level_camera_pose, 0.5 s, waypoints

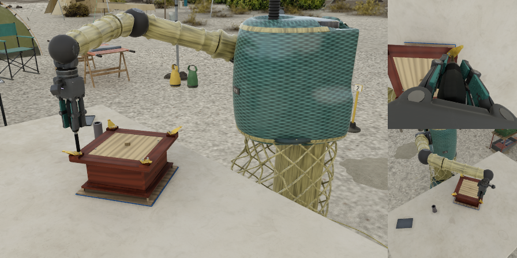R -389 402 1077, 0 100 0, -87 0 50, 29. Base. Camera 661, 0 37 93, 100 1 0
R403600519500600500413500550029 B500500500

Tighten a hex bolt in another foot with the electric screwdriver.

R403601519500600499413500550000
